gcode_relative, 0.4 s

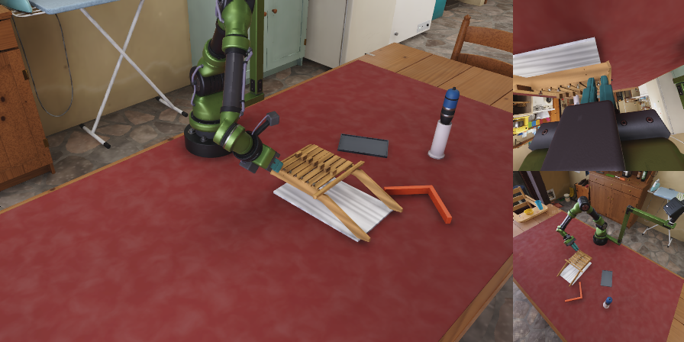R 313 -47 98, -4 70 -71, -100 -5 1, 10. Camera 985 -755 771, -59 56 -58, 69 73 1

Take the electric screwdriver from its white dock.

G91 G1 X6.9 Y14.5 Z34.7 A-4.0 B-0.3 C7.0 S10.1
